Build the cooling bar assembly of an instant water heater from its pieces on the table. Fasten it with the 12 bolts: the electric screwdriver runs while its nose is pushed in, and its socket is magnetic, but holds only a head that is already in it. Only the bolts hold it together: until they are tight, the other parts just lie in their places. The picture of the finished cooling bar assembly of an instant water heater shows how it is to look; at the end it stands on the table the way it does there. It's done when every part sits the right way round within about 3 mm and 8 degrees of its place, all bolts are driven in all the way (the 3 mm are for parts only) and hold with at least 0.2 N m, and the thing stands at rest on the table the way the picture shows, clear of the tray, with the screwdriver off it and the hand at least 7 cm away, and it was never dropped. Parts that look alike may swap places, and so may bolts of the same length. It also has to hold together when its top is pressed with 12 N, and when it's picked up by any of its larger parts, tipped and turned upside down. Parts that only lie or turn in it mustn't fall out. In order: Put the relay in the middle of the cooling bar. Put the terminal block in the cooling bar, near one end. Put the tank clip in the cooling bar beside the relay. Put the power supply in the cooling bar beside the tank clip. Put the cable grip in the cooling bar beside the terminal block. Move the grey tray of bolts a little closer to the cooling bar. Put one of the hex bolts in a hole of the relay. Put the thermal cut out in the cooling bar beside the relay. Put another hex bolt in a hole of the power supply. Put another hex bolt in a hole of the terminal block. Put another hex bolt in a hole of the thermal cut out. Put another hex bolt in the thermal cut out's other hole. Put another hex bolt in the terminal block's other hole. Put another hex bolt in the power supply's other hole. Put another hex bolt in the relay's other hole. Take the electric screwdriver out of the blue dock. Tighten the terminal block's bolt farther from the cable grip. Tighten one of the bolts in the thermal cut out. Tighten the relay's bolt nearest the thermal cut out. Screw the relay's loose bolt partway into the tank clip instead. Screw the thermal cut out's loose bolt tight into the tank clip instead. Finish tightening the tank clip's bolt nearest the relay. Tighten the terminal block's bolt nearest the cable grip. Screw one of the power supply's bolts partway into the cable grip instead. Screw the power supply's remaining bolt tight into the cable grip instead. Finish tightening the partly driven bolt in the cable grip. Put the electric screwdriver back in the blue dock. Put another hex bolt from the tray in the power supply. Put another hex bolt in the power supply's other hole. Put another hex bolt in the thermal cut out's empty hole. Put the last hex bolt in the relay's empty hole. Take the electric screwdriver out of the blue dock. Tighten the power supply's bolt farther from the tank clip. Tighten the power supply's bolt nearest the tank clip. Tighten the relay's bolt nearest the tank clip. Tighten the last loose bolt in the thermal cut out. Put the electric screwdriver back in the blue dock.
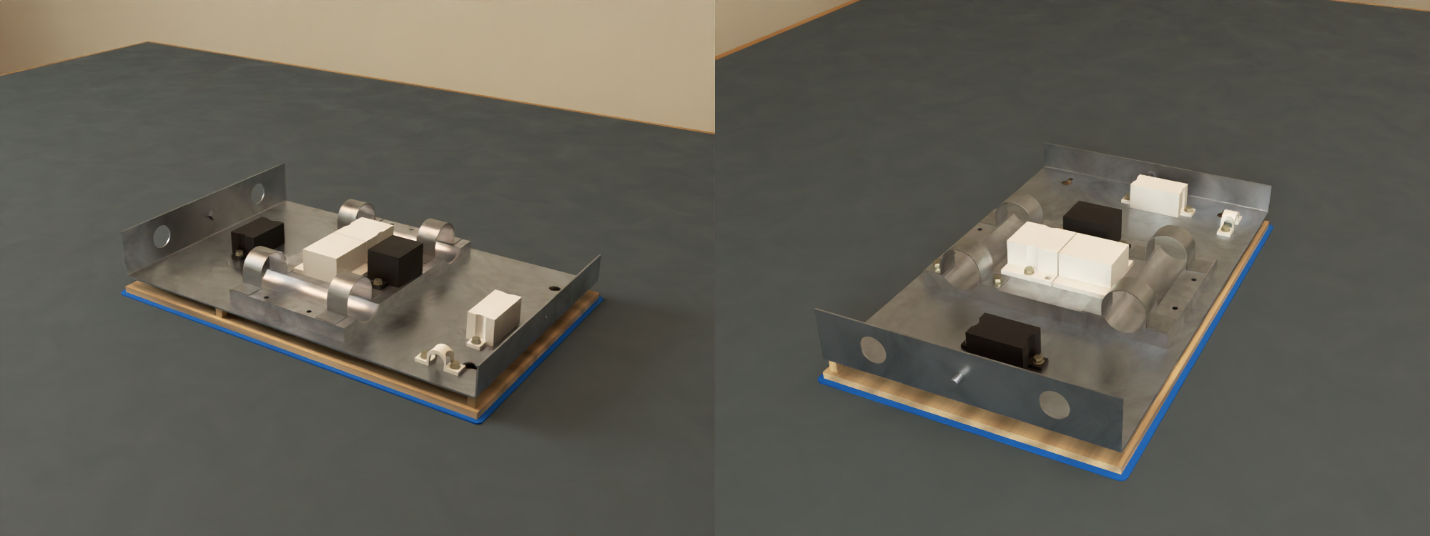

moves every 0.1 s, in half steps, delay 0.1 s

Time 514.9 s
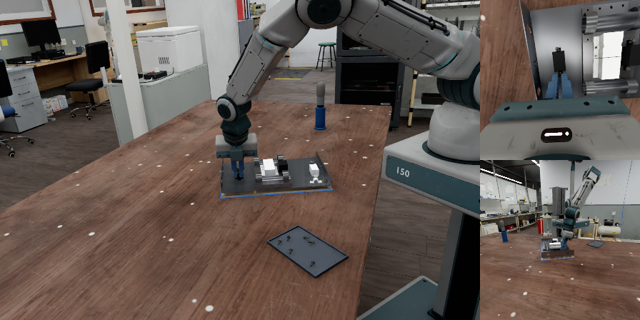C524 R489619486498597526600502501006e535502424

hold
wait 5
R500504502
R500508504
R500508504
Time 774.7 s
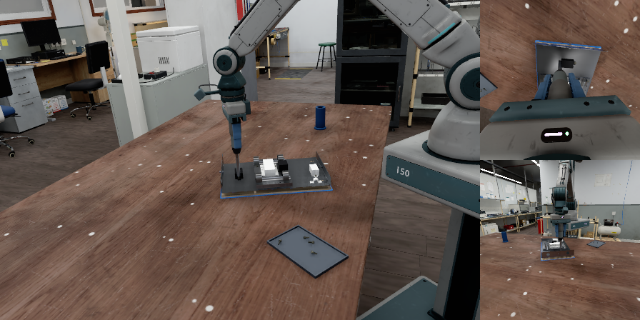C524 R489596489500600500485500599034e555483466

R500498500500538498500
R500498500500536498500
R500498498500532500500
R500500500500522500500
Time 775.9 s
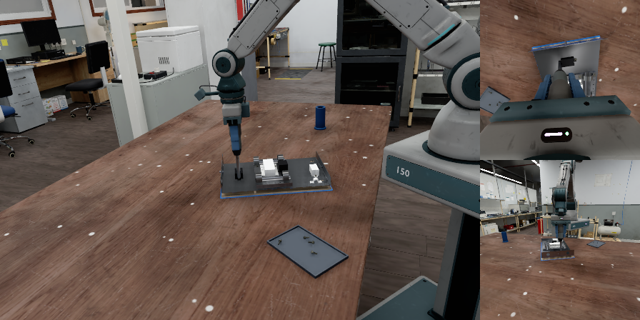C524 R489597488501600500502500600034e553483464

R500500500500462500500
R500500500500462500500
R502500500500462500500
R502500500500462500500
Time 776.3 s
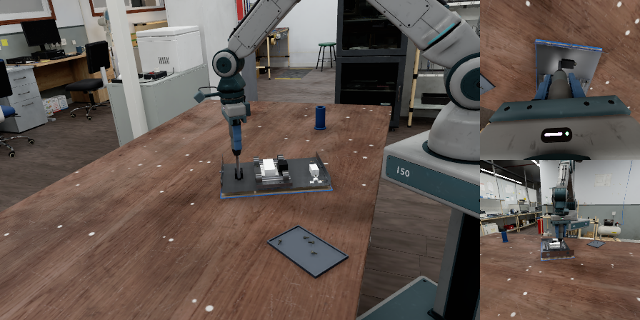C524 R489597488501600500475500597034e554483466

R500500500500462500500
R500498500498462500500
R500498500498462500500
R500498500500462500500e507502520
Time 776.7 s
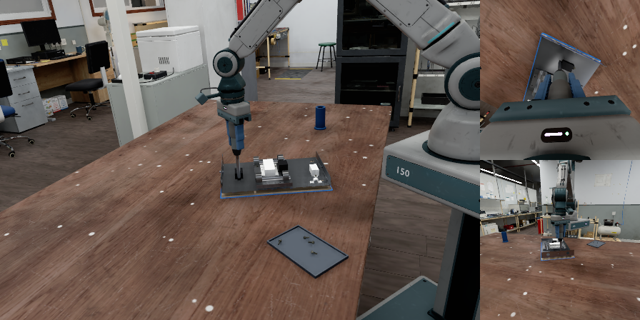C524 R489597489501600500448500586034e555483468

R500498500500462500500
R500498500500466500500
R500500500500474500500
R502500500500484500500
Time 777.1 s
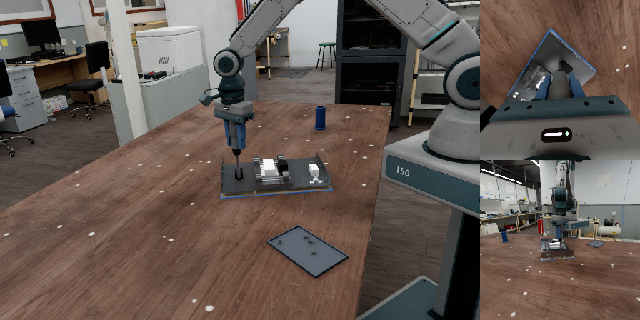C524 R489597489501600501428500569034e556484472

hold
hold
hold
hold
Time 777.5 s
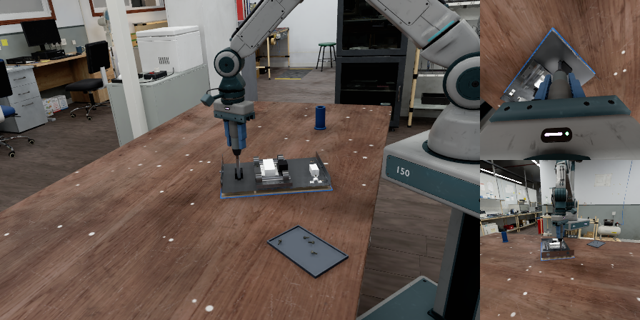C524 R489597489500600500425500566034e557484473

hold
hold
R500498498
hold
R500496500
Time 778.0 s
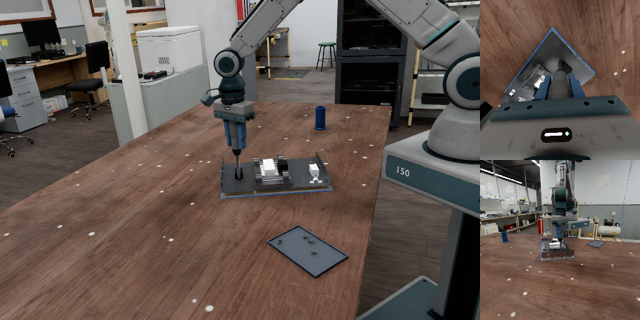C524 R489597489500600501425500566034e557484473

R500494500
hold
hold
R500496500
hold
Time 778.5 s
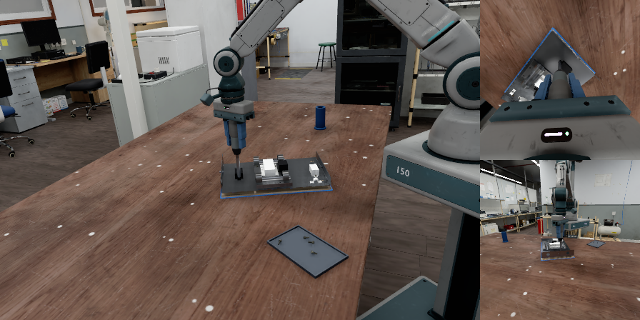C524 R489596489501600500425500566034e557484472

R500496500
hold
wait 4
R502488498
R502476496
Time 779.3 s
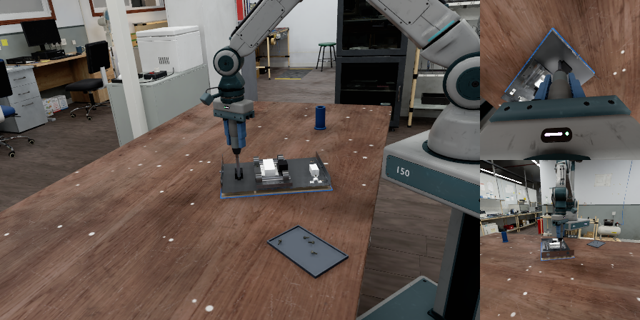C524 R489596489501600500425500566034e557484472

R500460496500506500500
R500448498500514500500
R518448495500522500500
R540456490500528500500
